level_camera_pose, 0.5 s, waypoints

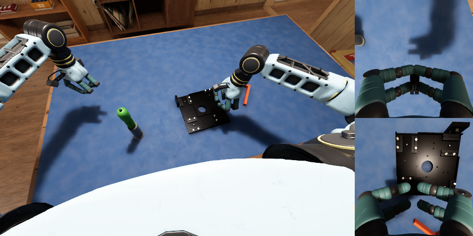R 185 503 317, -19 98 -7, -32 0 95, 10, tips 19 -13 109, 19 13 109, -19 13 109, -19 -13 109. L -371 459 347, -4 99 -12, -95 0 31, 0, tips 19 5 108, 19 -6 108, -19 -10 108, -19 13 108. Base. Camera 1369, 0 90 44, 100 0 0
R546626329481598493468500595010t500500500i500500500m500500500r500500500 L407615337496599488405500531000t500500500i500500500m500500500r500500500 B500500500

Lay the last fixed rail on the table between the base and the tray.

R547626329480598493467500595009m500501501r500500501 L407615337496599489405500531000t500494495i500510492m500511492r500489492 B502373501
